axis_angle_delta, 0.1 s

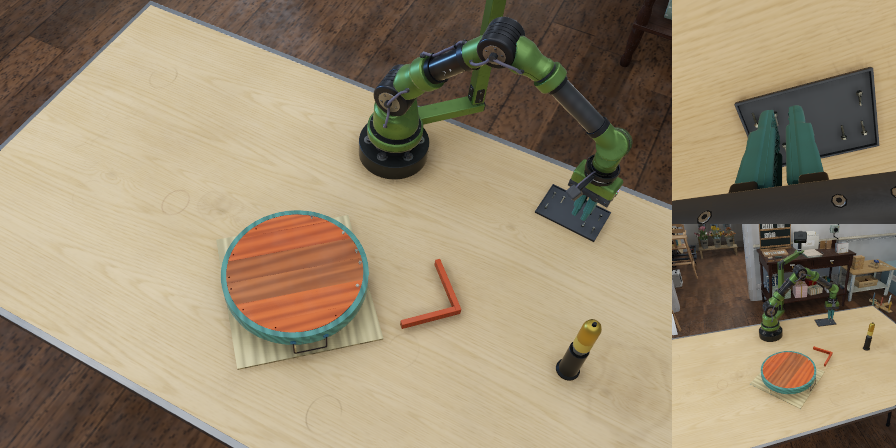R 329 328 68, 3 -5 -100, -82 -57 1, 11. Camera 1132 -463 1468, -54 15 -83, 28 96 -1

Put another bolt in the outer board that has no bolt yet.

position: -0.5 2.8 -0.3; rotation: 0.87 0.49 -0.03 2.9
